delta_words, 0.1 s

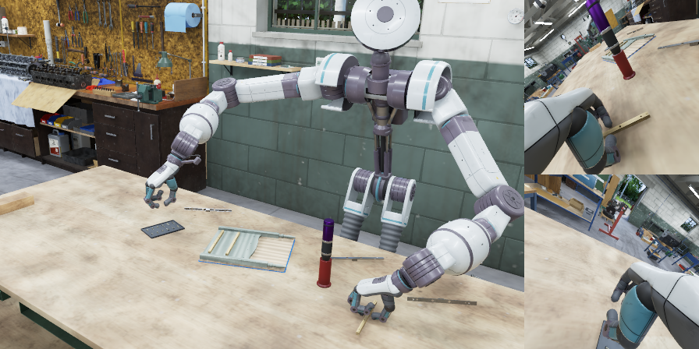R -359 705 1624, 0 100 0, -82 0 -58, 7, tips 24 39 133, 27 78 135, 9 54 93. L 334 847 1164, -6 100 3, 92 6 -39, 7, tips 24 -38 133, 27 -77 135, 9 -54 93. Base. Camera 1608, 1 33 94, 100 -3 0

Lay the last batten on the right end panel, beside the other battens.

R right 0 close 1t500500500i500500500m500500500 L down 2 close 1t500500500i500500500m500500500 B500500500
